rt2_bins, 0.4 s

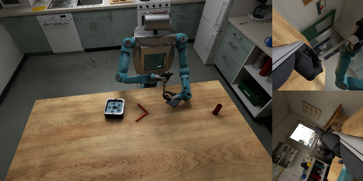R 457 56 1118, -45 85 29, 87 49 -8, 0, tips 67 95 79, 21 31 70, 5 32 60. L 484 3 906, -56 -80 21, -82 57 -3, 0, tips 18 -41 106, 19 -53 108, 7 -45 63. Base. Camera 1314 -293 1902, -66 6 -75, 12 99 -3

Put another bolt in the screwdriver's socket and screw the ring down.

0 129 128 126 128 128 128 255 128 128 128 128 128 128 128 128 128 128 128 128 128 128 128 255 129 128 129 128 128 127 128 128 128 128 128 128
